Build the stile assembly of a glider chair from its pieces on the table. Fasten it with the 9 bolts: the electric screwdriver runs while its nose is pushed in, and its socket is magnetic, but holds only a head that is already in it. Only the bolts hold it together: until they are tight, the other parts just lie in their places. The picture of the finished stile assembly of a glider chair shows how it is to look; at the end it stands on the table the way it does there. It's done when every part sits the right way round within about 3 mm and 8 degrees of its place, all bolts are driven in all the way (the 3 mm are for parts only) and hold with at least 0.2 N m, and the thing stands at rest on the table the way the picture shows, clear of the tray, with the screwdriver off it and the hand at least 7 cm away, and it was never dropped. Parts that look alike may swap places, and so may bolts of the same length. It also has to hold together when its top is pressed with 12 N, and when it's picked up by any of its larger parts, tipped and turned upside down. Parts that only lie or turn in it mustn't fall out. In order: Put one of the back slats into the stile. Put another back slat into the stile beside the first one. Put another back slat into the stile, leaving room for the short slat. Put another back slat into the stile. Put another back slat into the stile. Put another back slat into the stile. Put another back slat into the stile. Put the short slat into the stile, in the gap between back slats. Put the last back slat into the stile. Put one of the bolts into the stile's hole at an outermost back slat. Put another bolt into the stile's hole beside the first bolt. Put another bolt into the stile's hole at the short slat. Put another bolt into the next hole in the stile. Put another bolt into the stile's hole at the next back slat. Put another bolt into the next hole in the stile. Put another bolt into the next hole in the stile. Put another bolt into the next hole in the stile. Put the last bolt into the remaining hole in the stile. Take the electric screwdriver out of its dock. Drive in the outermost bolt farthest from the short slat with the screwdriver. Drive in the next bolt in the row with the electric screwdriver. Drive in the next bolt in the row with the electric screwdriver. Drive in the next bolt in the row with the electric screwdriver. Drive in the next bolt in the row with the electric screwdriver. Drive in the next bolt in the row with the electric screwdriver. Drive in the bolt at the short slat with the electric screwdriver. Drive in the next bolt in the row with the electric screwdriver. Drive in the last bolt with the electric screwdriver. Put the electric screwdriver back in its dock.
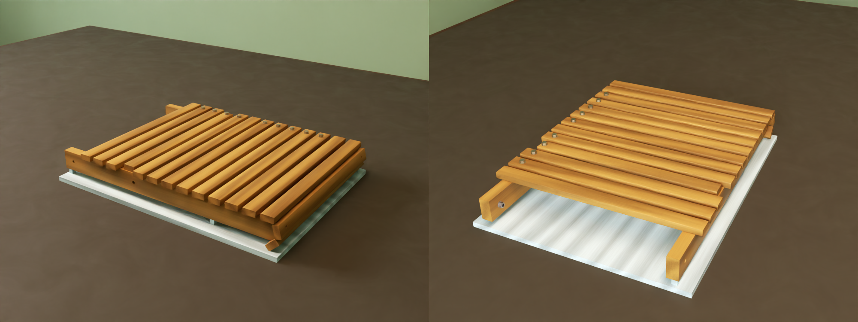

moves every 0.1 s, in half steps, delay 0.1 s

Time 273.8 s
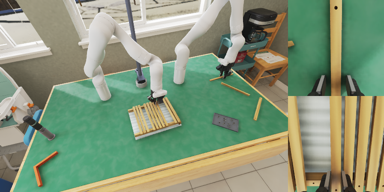C546 R510686405499600505404501472015e455550398 L659697480499600500470500595029e627546487

R501502498
hold
hold
hold
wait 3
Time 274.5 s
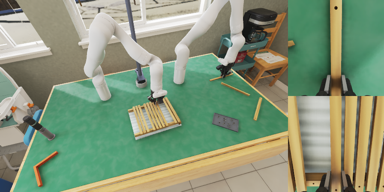C546 R510686405499600505404501472015e455550398 L659697480499600500470500595015e627546487

hold
hold
hold
hold
hold
hold
hold
hold
hold
hold
hold
hold
hold
hold
hold
hold
hold
hold
hold
hold
hold
hold
hold
hold
hold
hold
hold
hold
hold
hold
hold
hold
hold
hold
hold
hold
hold
R500500500
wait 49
R500500500500500500514
R500500500500500500505
hold
hold
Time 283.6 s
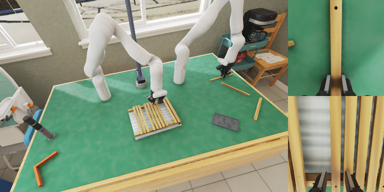C546 R510686405499600505404501472028e455550398 L659697480499600500470500595015e627546487

hold
hold
R500498500 L500498500
R500492500 L498492499
R501486498501498498500 L498480499
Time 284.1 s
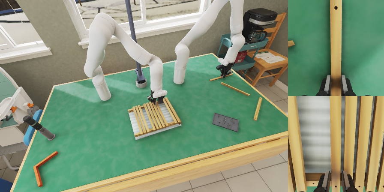C546 R510686405499600505404501472020e455550398 L659697480499600500470500595015e627546487

R500480494500492494505 L495470496
R495476490499486489503 L488462492501496504500
R492472485497478480500 L477458485502490509500
R488474478495470474504 L463456475501486511500
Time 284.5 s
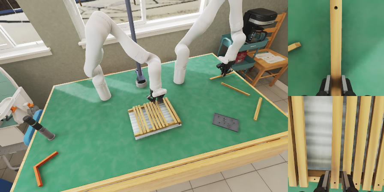C546 R510682404503600505406504467021e451548398 L657691480498600500469499595015e622542486

R487476471493460467500 L450462465502482515500
R487478467490454464503 L437468457503478520500
R485482465486454463500e405488460 L430474455504476522500
R485484466484456462500 L426478454506474523500
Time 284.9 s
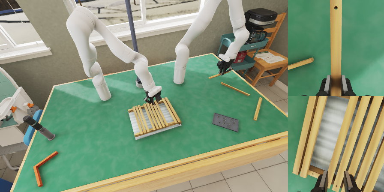C546 R507677398524597503421521442026e434542394 L647683473488599501457494590015e615538481

R486484469482456462500 L424480451506474523500
R486482469477458462503 L425482449506474523500
R484484468477462464500 L427484450506476523500
R485484471476466466500 L430484455509478521500
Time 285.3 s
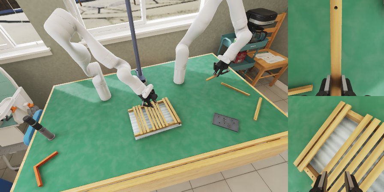C546 R504673391548588501451528417028e417541388 L632678463473596502443482580015e612536475

R485486471476468468500 L435484459509478519500
R486486475475472472500 L440484462508480517500
R486488475476476474500 L446486464508482517500
R490488478476478474503 L449486467508482517500
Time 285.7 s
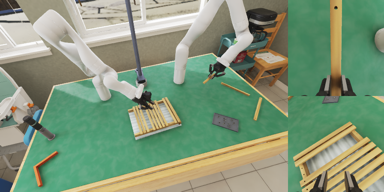C546 R501670385567575500478520404029e410541387 L618675454460592503434469568015e611536469

R489490474474480474500e488522468 L449486467508484515500
R489490474474480476500 L447486468508484515500
R489490474474482476500 L447488468508484515500
R490490476472484475500 L446488470510484515500
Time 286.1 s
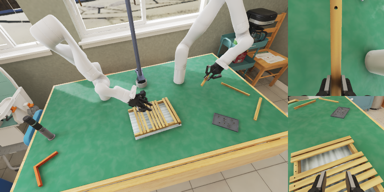C546 R499667381579561499496504400031e408544381 L607672447450587503430458558015e610536465

R488490476470484475500e491540452 L447486468510484515500
R488488476470484475500 L445486466510484515500
R486488475468486474504 L446486464512484516500
R489488474466488474500e480560440 L444484463513484518500
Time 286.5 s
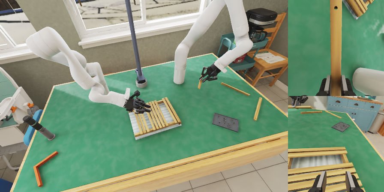C546 R496665376589546498508482402032e404552372 L596669440441581503429446546015e611537461

R489488472465488471500 L444482463513484518500
R489488472463490471500 L440482462513484518500
R488488470460492472500 L438482462516484517500
R487488471460492472500 L437482459516482517500
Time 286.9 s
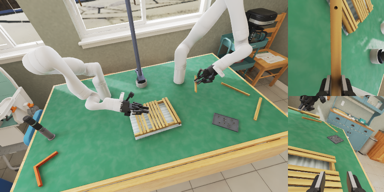C546 R494661371596527497510455411036e399564361 L584666432431572504432434531015e612539455

R487490471462494473500 L430480453519482520500
R488492476466496474500 L420476446522480525500
R491494481473498480500 L413474442524480526500
R492496485479500486500 L411474441524482524500
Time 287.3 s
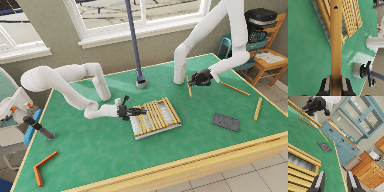C546 R491659365600508496503431428036e391578352 L569662422421561504440421512015e613542447

R496496493488500490500 L411474441526482524500
R497498495 L413474440526484524500
L415476442528484525500
L416476445528486525500
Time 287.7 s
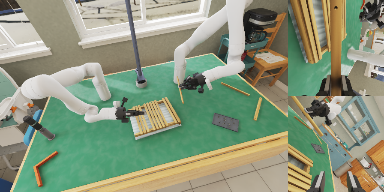C546 R490658363600500496498424435036e388584349 L550656410411546505454412489015e613547435

L416478445528486525500
L416476445528488525500
L414474444530490525500
L416474445531490523500
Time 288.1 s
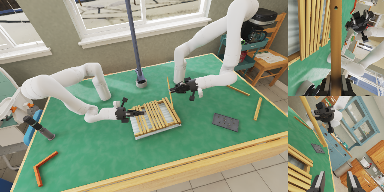C546 R490658363600500496497424435036e388584349 L532651398404529505471411466015e612555422

L418476445531492523500
L422478446529494523500
L433480452526496520500
L445484459520496516500
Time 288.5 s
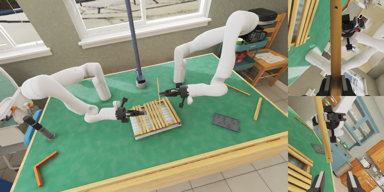C546 R490658363600500496498424435036e388584349 L515646387401512505487417445015e608565408

L461488468515496513500
L473492478510498509500
L487496488505498504500
L495500495
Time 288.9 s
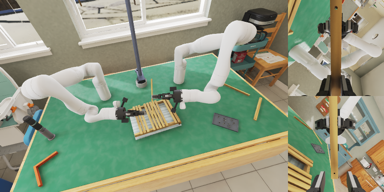C546 R490658363600500496497424435036e388584349 L505643380400502505496424435015e605571401

hold
L500500500
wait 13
R502500501500500500496
R504500499
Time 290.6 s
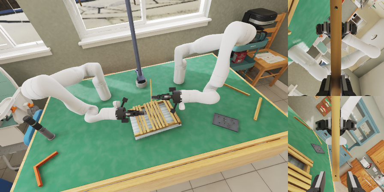C546 R490658363600500496497424435036e388584349 L505643380400501504496424435015e605571401

R510500501500500500491
R515498500
R518498501
R521500500
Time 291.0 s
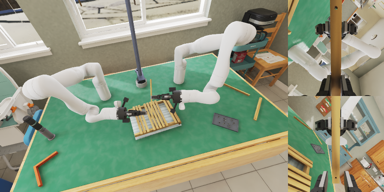C546 R491658363600500496497424435027e390584349 L505643380400501504496424435015e605571401

R523502500
R523502500501500498500
R518500501
R514500502
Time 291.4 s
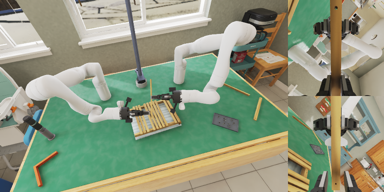C546 R496658363600500496497424435027e394585348 L505643380400501504496424435015e605571401

R509500498
R504500499
R502498501
hold
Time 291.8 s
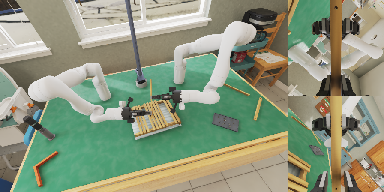C546 R498658363600499496497424435027e395586347 L505643380400501504496424435015e605571401

hold
hold
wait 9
R500500500500500500473
hold
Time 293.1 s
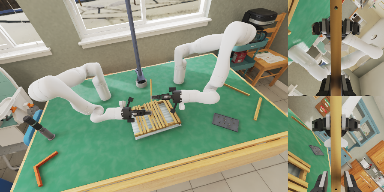C546 R498658363600499496497424435027e395586348 L505643380400501504496424435015e605571401

hold
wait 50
L500500500500500500523
hold
hold
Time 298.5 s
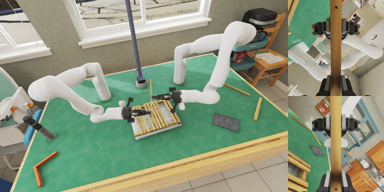C546 R498658363600499496497424435015e395586348 L505643380400501504496424435015e605571401

hold
hold
hold
L502500501
R498500499 L508500500
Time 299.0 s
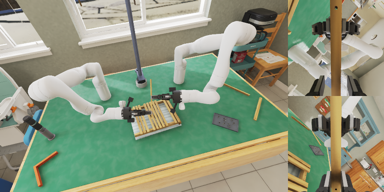C546 R498658363600499496497424435015e395586348 L505643380400501504496424435038e605571401

R494502500 L519500499
R491502502501500502500 L531500501
R491502504505500504500 L543500504501500498500
R492502506512500508500 L558504508500500494500
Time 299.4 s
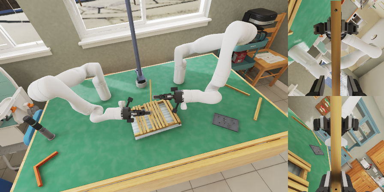C546 R497658363600500496497425434015e395586348 L508643380400501504496424435038e607571402

R495508511521500514500 L571510512499500489500
R503510520529502521500 L582516517501500484500
R507514527537504525500 L585518522502500480500
R511514528538506527500 L580518525500500479500
